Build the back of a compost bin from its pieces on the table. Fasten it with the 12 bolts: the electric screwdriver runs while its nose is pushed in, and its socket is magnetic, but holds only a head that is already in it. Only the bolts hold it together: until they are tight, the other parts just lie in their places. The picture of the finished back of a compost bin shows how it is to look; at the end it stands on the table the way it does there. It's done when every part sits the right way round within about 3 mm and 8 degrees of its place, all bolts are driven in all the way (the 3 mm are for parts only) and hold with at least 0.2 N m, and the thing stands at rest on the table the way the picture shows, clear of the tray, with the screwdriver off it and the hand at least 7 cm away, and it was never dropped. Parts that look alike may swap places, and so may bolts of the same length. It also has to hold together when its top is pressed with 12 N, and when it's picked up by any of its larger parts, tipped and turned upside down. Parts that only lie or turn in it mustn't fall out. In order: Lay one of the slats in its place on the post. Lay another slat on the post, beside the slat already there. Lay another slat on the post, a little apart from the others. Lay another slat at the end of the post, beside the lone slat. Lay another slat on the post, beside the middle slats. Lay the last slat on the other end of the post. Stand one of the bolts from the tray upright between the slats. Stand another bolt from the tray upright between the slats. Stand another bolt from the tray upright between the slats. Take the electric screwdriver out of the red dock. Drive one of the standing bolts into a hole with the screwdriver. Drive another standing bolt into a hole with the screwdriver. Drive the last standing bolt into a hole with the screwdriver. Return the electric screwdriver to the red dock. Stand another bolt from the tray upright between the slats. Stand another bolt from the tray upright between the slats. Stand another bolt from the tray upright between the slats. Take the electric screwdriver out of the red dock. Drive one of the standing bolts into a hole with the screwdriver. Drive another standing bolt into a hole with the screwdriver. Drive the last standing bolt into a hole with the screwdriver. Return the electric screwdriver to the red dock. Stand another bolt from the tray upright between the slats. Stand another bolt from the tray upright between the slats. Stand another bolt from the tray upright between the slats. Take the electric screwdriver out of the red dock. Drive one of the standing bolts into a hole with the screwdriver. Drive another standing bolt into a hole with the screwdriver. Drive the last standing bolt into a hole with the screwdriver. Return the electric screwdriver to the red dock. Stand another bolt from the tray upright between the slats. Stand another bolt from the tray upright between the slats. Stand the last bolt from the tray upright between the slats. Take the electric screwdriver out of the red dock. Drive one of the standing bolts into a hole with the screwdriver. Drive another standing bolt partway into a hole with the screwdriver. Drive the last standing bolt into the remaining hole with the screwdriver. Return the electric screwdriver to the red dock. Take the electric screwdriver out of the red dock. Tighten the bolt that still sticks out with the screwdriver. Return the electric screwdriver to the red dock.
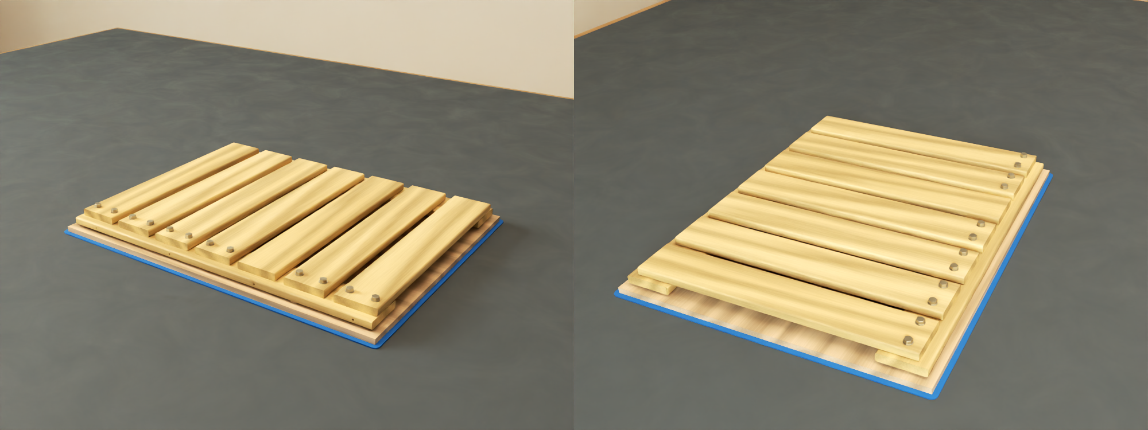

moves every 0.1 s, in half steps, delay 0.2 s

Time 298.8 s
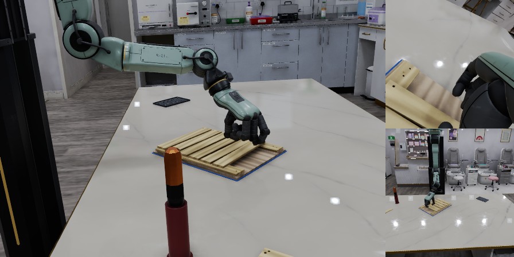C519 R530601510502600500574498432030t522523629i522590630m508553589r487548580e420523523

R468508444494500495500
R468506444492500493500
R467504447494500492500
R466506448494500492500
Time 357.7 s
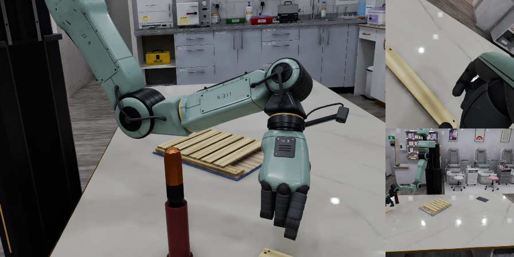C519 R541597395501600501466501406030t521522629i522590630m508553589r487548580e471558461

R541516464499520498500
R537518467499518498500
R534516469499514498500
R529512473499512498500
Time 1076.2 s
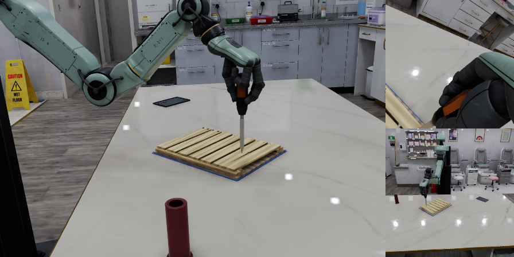C519 R528562502501600502587500452019t520536648i531572650m508576650r487552568e431557525

R498498550
R498498570499500498500
R496496581
R496496584
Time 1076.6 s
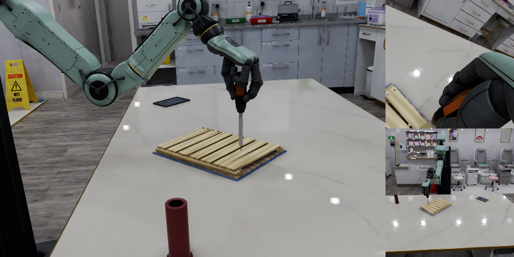C519 R528562512501600501587500451019t520536648i531572650m508576650r487552568e431558530

R497498582
R499498581
R499498581
R497498578
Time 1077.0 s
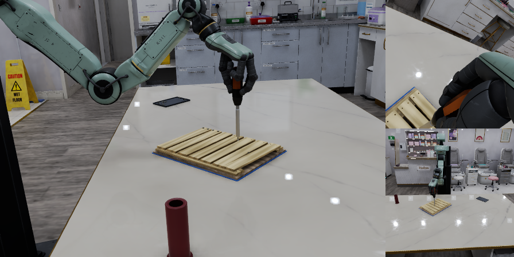C519 R528562530501600501587499451019t520536648i531572650m508576650r487552568e431559539

R498498567
R499500548
R499500528
R498498511
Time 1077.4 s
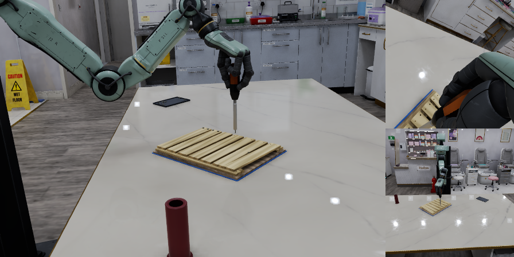C519 R527563545501600501587499451019t520536648i531571650m508576650r487552568e430559547

hold
hold
hold
R500498500499500498500
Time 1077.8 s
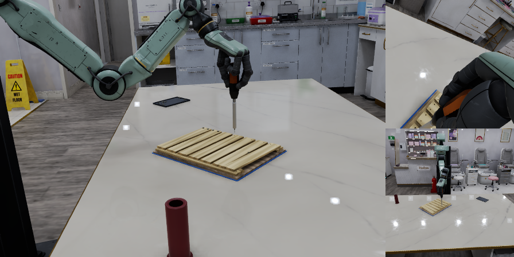C519 R527563546501600501587500451019t520536648i531571650m508576650r487552568e430558548

hold
hold
hold
hold
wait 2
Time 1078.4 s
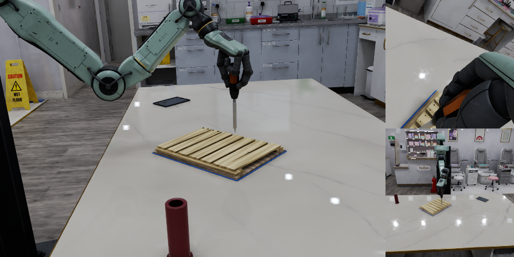C519 R527563546502600501587499451019t520536648i531571650m508576650r487552568e430559548

hold
hold
hold
hold
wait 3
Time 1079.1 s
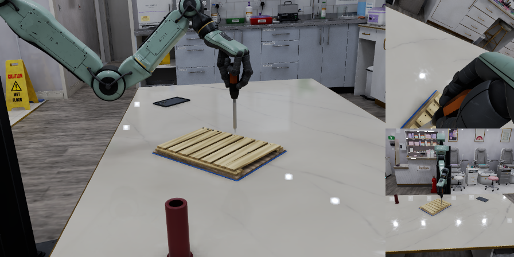C519 R527563546502600501587499451019t520536648i531571650m508576650r487552568e430559548

hold
hold
hold
hold
Rt504538484
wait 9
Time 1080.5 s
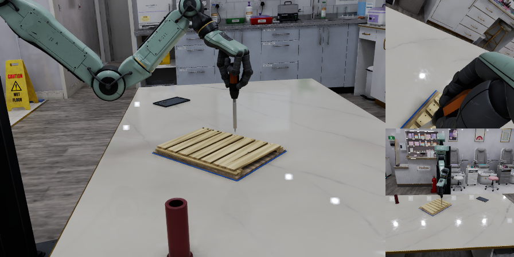C519 R527563546502600501587499451019t520536648i531572650m508576650r487552568e430559548

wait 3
R498500501
R497504510
R497508512
R497508510
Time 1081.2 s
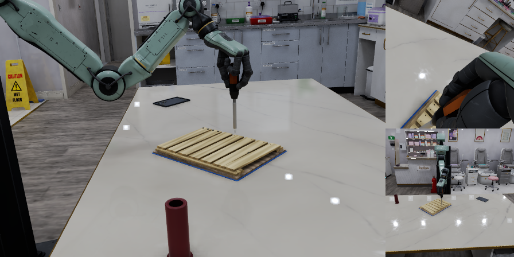C519 R527563547502600501587499451019t520536648i531572650m508576650r487552568e430559548

R498506504
R500506500
R500504500
hold
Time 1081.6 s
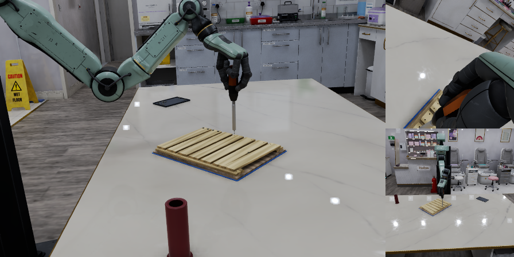C519 R527565549502600501587499451019t520536648i531572650m508576650r487552568e429560549

hold
R499500498
hold
hold
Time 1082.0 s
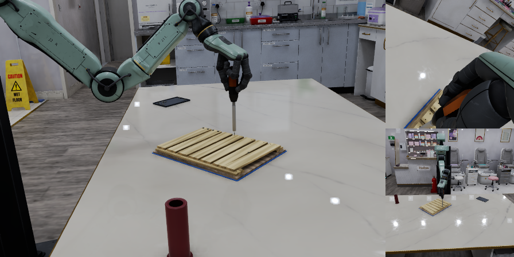C519 R527566549502600501587499451019t520536648i531572650m508576650r487552568e428560549

R498498501
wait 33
R502500499
hold
R502500499
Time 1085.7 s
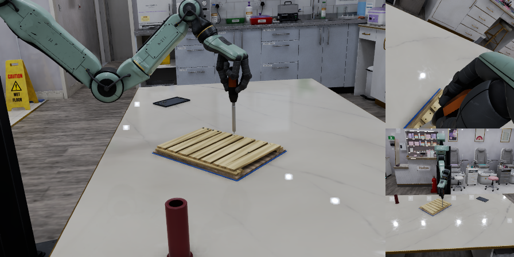C519 R527566549502600501587499451019t520536648i531572650m508576650r487552568e428560549

R500500500
hold
R497498500
hold
R498500497
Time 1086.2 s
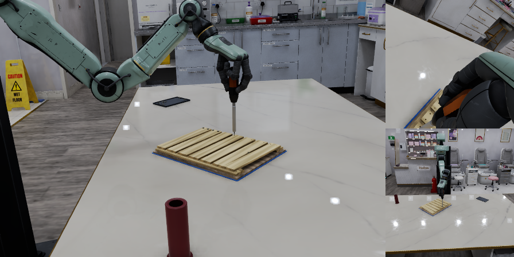C519 R527566549502600501587499451019t520536648i531572650m508576650r487552568e428560549

R500498497
hold
R503498500
R503498500
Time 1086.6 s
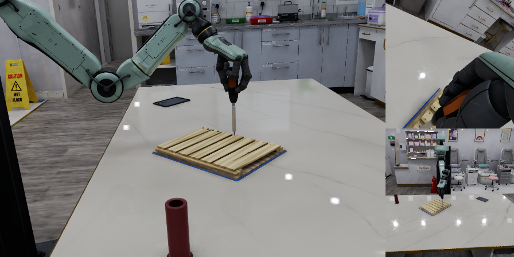C519 R527566548502600501587499451019t520536648i531572650m508576650r487552568e428560548

R501498502
R498498504
R497498502
R497498500
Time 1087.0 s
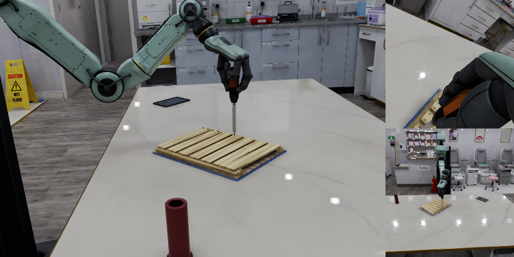C519 R527566548502600501587499451019t520536648i531572650m508576650r487552568e428560549

R496498498
R498500497
R500500497
R503500498
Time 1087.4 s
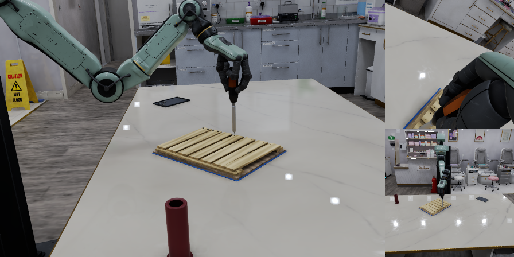C519 R527566548502600501587499451019t520536648i531572650m508576650r487552568e428560548

hold
R501498502
R501498504t503538484m499477488
R500498503
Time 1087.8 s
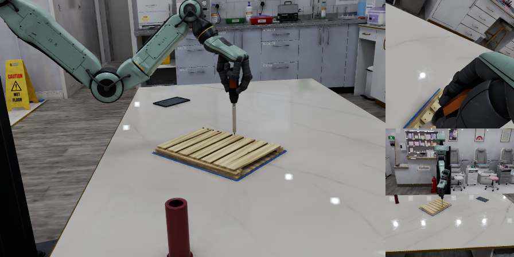C519 R527567548502600501587499451019t520536648i531572650m508576650r487552568e428560548

R497498502
R496498501
R496498498
R499500496
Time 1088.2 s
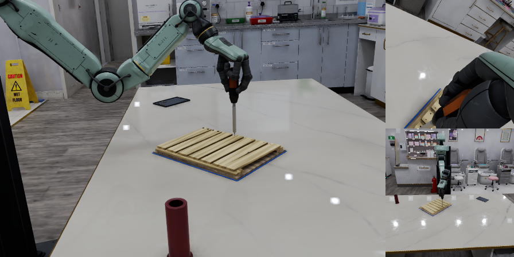C519 R527567549502600501587499451019t520536648i531571650m508576649r487552568e428560549

hold
hold
R501498502
hold
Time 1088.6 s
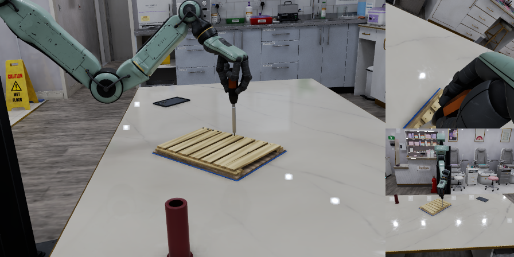C519 R527567548502600501587499451019t520536648i531571650m508576650r487552568e428561548

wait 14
Rt504538484
hold
hold
hold
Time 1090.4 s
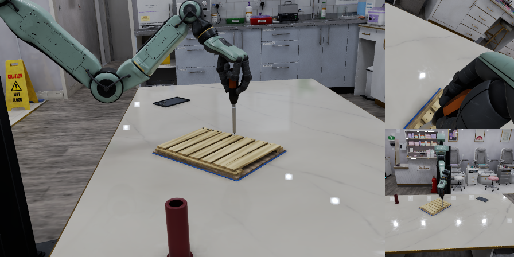C519 R527567548502600501587499451019t520536648i531571650m508576649r487552568e428561548

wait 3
R500500500t503538484
R500502500
R499502498
hold
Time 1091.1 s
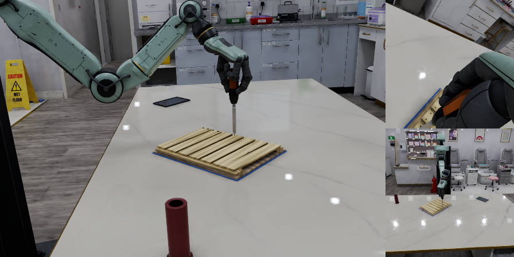C519 R527567548502600501587499451019t520536648i531571650m508576649r487552568e428561548

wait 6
R498500501
R498504501
R500508500
R500508500
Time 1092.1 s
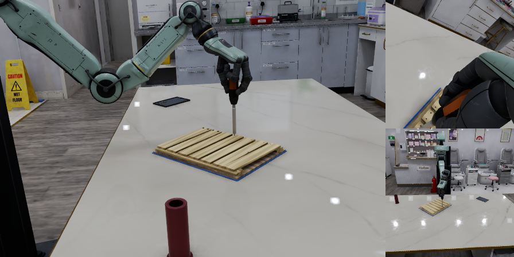C519 R527568548502600501587499451019t520536648i531571650m508576649r487552568e427561548

R500510500
R500510500
hold
R499510498
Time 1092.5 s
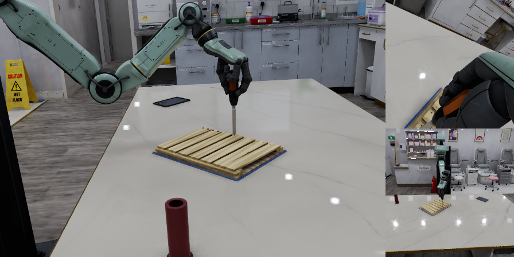C519 R527569548502600501587498451019t520536648i531571650m508576649r487552568e427561548

Rm499478489
hold
hold
hold
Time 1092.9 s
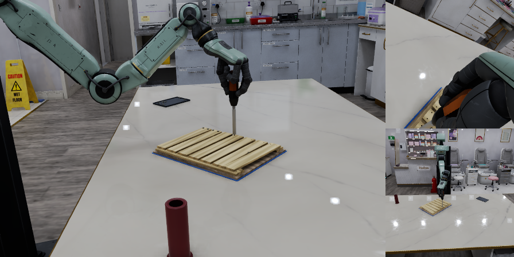C519 R527569548502600501587498451019t520536648i531571650m508576649r487552568e427561548

R500510500
hold
hold
hold
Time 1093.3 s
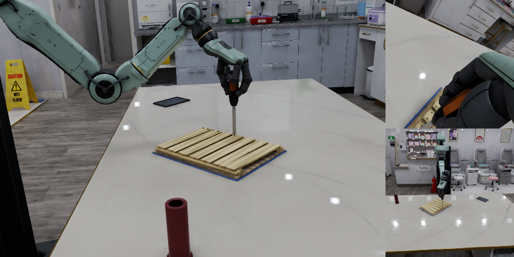C519 R527569548502600501587498451019t520536648i531571650m509576649r487552568e427561548

R500510500
hold
hold
hold
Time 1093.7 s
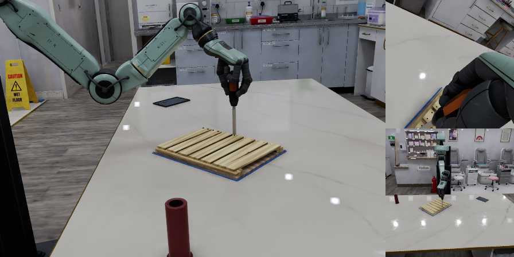C519 R527569548502600501587498451019t520536648i531571650m509576649r487552568e427561548

R499510498
hold
R500510500
hold
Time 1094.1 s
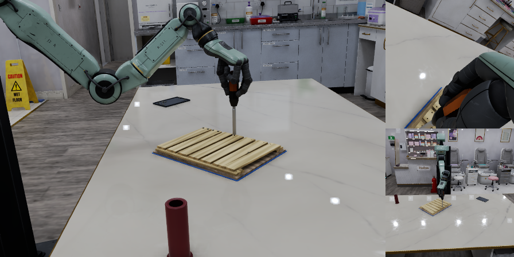C519 R527569548502600501587498451019t520536648i531571650m509576649r487552568e427562548

hold
hold
Rt504538484
R499510498
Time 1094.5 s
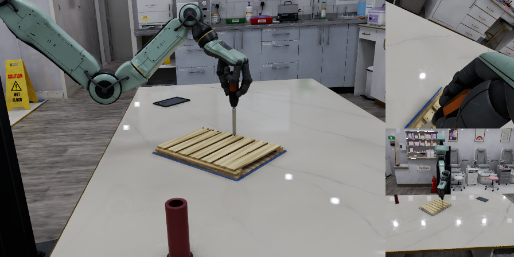C519 R527569548502600501587498451019t520536648i531571650m509576649r487552568e427562548

hold
R500510500
hold
hold
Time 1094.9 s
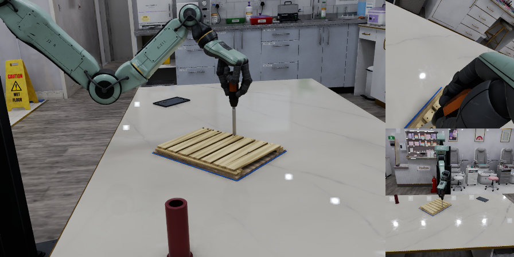C519 R527570548502600501587498451019t520536648i531571650m509576649r487552568e427562548

hold
hold
R500510500
hold
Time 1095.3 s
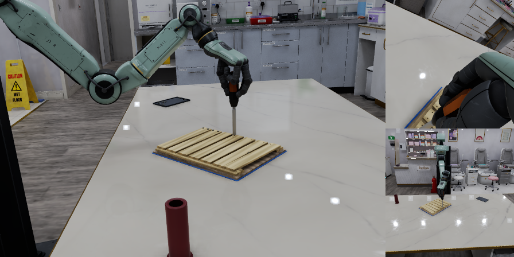C519 R527570548502600501587498451019t520536648i531571650m509576649r487552568e427562548

hold
hold
R499510498
hold
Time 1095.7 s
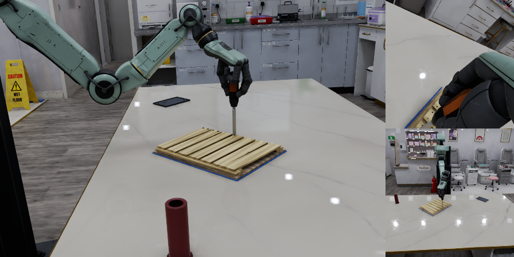C519 R527570548502600501587498451019t520536648i531571650m509576649r487552568e427562548

R500510500
hold
hold
hold
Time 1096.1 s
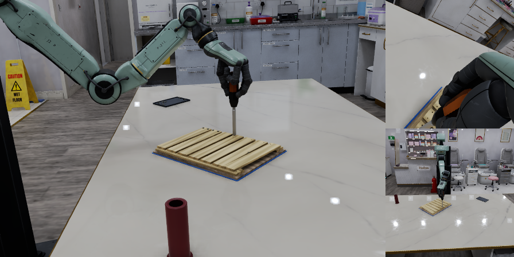C519 R527570548502600501587498451019t520536648i531571650m509576649r487552568e427562548

hold
R499510498
hold
R500510500
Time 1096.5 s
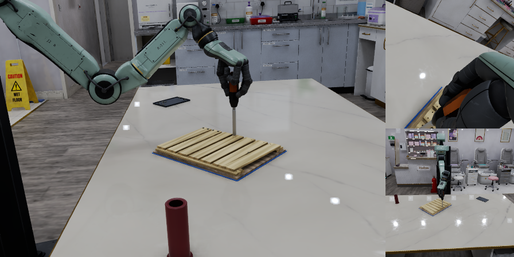C519 R527570548502600501587498451019t520536648i531571650m509576649r487552568e427562548

hold
hold
R500510500
hold
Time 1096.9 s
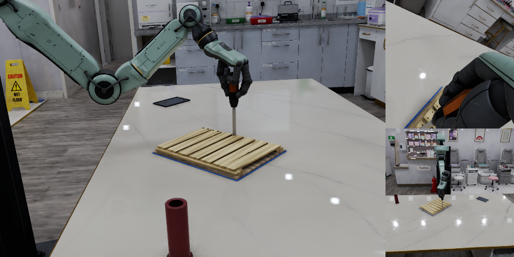C519 R527570548502600501587498451019t520536648i531571650m509576649r487552568e427562548

hold
hold
hold
R499510498
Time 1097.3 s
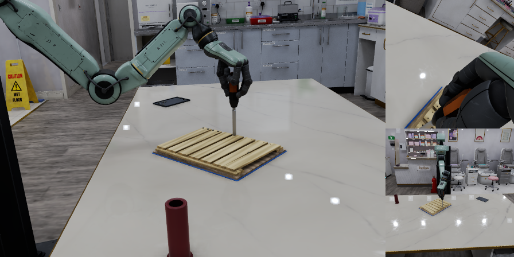C519 R527570548502600501587498451019t520536648i531571650m509576649r487552568e427562548

hold
R500510500
Rt515538484i497488495m497473487
R499510498t524537485i498493497
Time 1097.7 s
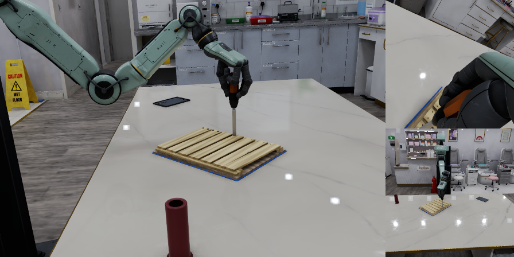C519 R527570549502600501588498452016t506538646i530566648m510579650r487552568e426562548

R498510497t528538485m496472487
Rt520538484i497488495m498473487
Rt510537485i496482493m500475488
R500512500t501537485i496478492m502481490
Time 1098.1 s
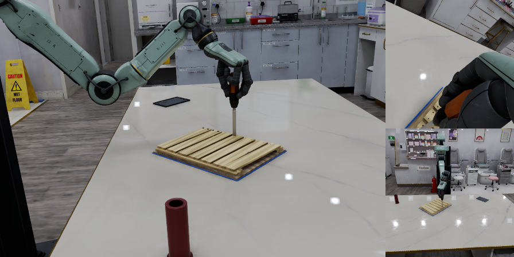C519 R527570548503600501588498452018t523537648i531573650m505575649r487552568e426562548

Rt497537484
hold
Rt496537484
Rt496537484m502483490
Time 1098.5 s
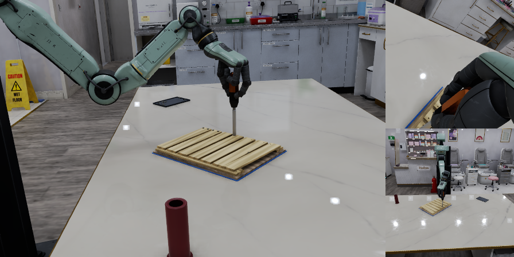C519 R527571548503600501587498451017t528537648i530574650m505571648r487552568e426562548

Rt496537484
Rt496537484i498479492
Rm501481490
Rt497537485
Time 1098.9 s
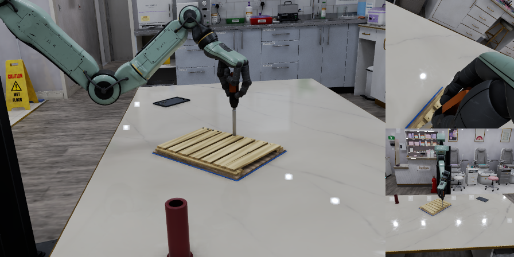C519 R527571548503600501587498451018t525537648i530573650m506574649r487552568e426562548

Rt497536485m501479489
hold
Rt498537484i496481493
Ri496482493m498478489
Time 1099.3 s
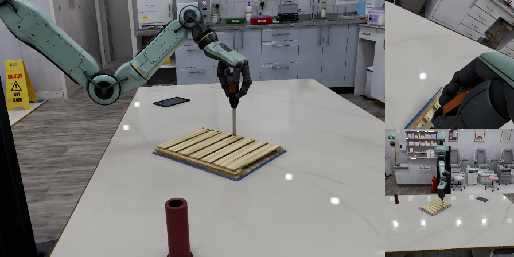C519 R527571548503600501587498451018t522536648i532572650m508576649r487552568e426562548

Ri496483493
Rt502538484
Rm499476488
Rt503537484
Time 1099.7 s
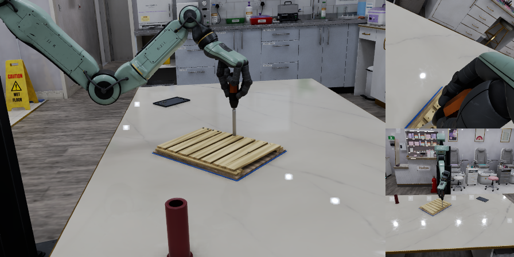C519 R527571548502600501587498451018t518536648i532570649m507577649r487552568e426562548

hold
hold
hold
Rt504537484
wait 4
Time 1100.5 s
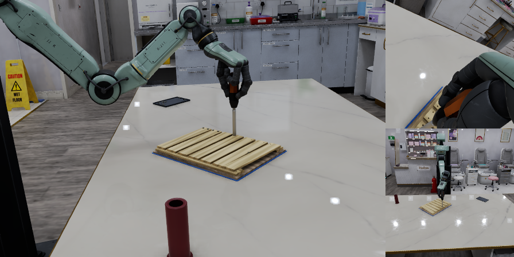C519 R527571548503600501587498451018t518536648i531570649m505576649r487552568e426562548

hold
hold
Ri496483493
hold
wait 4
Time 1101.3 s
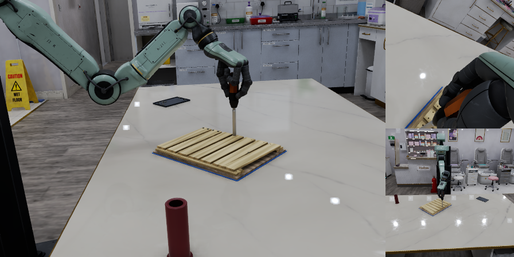C519 R527571548503600501587498451018t518536648i531570649m505576649r487552568e426562548

Rt505537484
hold
hold
hold
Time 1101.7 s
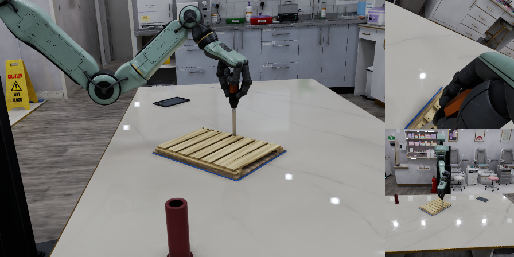C519 R527571548503600501587498451018t518536648i531570649m505576649r487552568e426562548

hold
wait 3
R499506498
R499494498
R499484498
